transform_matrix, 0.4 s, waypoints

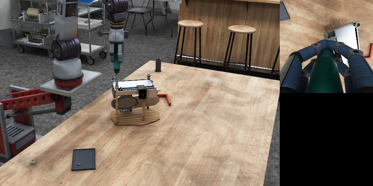R 698 -169 341, 0 0 -100, -34 94 0, 0, tips 21 -4 144, 18 8 146, -18 4 145, -18 -7 145. Base. Camera 1390 -1491 825, -36 84 -40, 91 41 2
matrix: -0.941 -0.338 0.001 0.698 -0.338 0.941 -0.002 -0.169 0.000 -0.002 -1.000 0.341; gripper: 0.000; thumb: 0.021 -0.004 0.144; index: 0.018 0.008 0.146; middle: -0.018 0.004 0.145; ring: -0.018 -0.007 0.145
base: 0.000 0.000 0.000

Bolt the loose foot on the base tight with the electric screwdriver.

matrix: -0.942 -0.337 0.003 0.698 -0.337 0.942 -0.002 -0.169 -0.003 -0.003 -1.000 0.337; thumb: 0.018 0.013 0.132; index: 0.018 -0.025 0.123; middle: -0.018 -0.025 0.124; ring: -0.018 0.025 0.123
